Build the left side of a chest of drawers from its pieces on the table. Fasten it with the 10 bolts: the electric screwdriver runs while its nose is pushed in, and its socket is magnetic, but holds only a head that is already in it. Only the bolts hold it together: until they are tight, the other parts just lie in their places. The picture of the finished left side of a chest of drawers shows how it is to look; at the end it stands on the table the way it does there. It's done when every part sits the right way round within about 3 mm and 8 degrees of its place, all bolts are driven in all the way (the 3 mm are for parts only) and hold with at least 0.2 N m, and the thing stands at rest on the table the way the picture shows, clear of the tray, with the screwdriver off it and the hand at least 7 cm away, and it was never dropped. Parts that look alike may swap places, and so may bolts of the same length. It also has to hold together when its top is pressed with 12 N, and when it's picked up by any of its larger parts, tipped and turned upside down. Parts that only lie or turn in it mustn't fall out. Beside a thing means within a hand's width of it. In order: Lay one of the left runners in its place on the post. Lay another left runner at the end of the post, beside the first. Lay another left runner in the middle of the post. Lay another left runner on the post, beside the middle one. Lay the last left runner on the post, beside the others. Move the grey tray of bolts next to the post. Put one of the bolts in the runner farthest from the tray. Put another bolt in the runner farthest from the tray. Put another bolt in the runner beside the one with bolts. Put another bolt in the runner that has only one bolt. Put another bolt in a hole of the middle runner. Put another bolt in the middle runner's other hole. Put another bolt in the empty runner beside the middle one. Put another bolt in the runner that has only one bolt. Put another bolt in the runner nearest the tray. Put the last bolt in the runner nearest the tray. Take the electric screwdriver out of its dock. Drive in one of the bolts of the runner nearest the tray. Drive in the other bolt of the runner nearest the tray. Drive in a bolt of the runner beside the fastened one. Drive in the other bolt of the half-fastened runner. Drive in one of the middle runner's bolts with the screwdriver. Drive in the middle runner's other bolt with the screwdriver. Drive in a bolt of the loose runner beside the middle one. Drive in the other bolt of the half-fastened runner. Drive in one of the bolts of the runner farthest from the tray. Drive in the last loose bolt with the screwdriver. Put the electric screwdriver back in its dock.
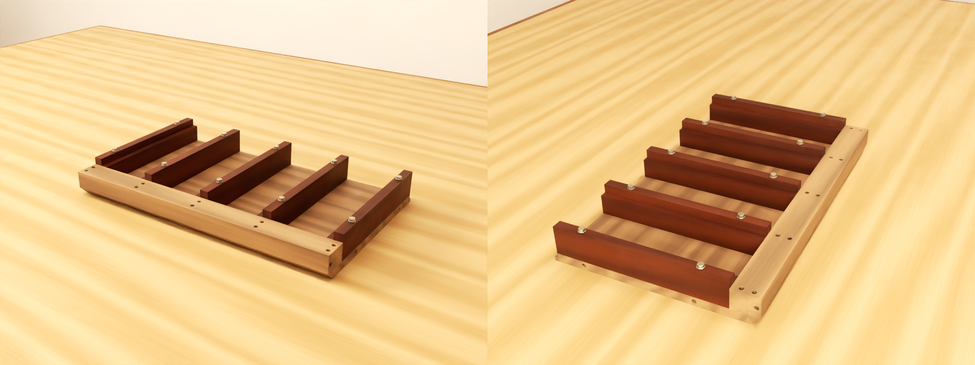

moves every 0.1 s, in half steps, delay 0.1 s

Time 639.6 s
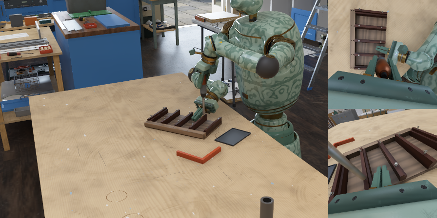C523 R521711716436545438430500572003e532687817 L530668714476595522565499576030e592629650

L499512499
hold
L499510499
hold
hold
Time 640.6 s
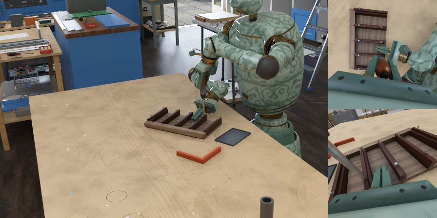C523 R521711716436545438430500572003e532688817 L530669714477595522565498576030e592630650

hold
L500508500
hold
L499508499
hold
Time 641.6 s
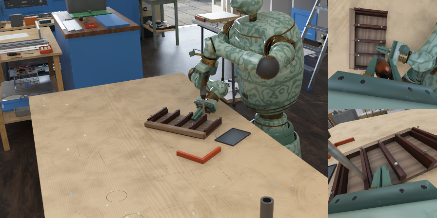C523 R521711716436545438430500572003e532688817 L530670714477595522565498576030e593630650

hold
L500508500
hold
hold
hold
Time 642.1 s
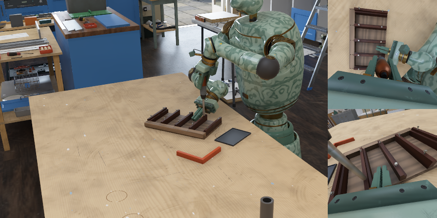C523 R521711716436545438430500572003e532688817 L530670714477595522565498576030e593630650

hold
hold
hold
hold
L497508500
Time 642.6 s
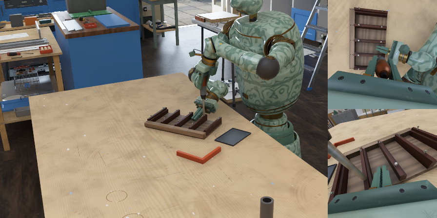C523 R521711716436545438430500572003e532688817 L530670714477595522565498576030e593630650

hold
L500508500
L500508500
hold
hold
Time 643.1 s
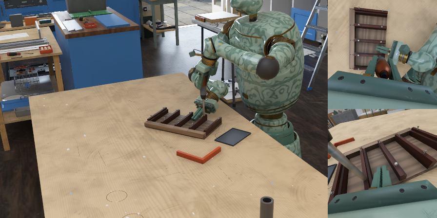C523 R521711716436545438430500572003e532688817 L530670714477595522565498576030e592630650

hold
L500508500
hold
hold
L500510500
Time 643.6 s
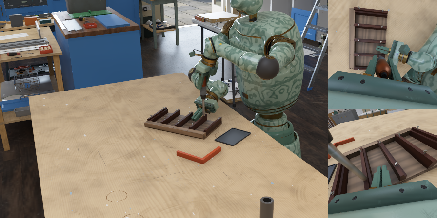C523 R521711716436545438430500572003e532688817 L530670714477595522565499576030e592630650

hold
hold
hold
hold
hold
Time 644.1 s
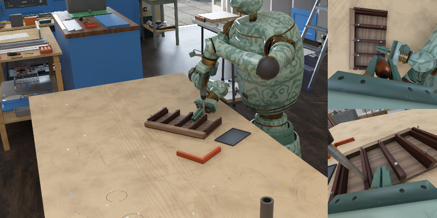C523 R521711716436545438430500572003e532688817 L530671714477595522565499576030e593630650

hold
hold
L500510500
hold
hold
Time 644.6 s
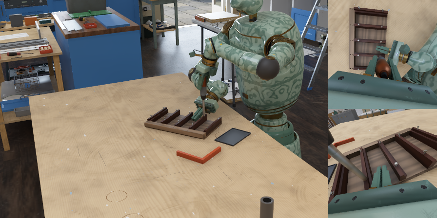C523 R521711716436545438430500572003e532688817 L530671714477595522565499576030e593630650

hold
hold
hold
hold
hold
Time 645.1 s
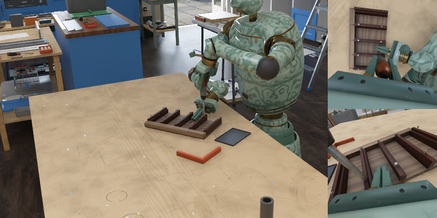C523 R521711716436545438430500572003e532688817 L530671714477595522565499576030e593630650

hold
hold
hold
L499510501
hold
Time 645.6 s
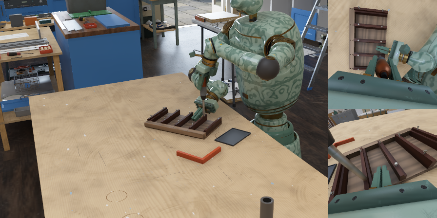C523 R521711716436545438430500572003e532688817 L530671714477595522565499576030e592630650

hold
hold
hold
hold
hold
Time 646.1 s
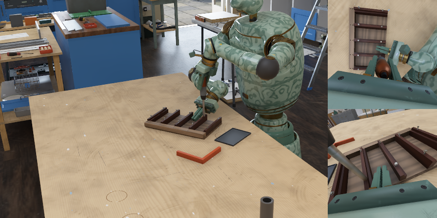C523 R521711716436545438430500572003e532688817 L530671714477595521565499576030e592630650

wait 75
L500508500
L500498500
L499484499
L496474493
L489464483
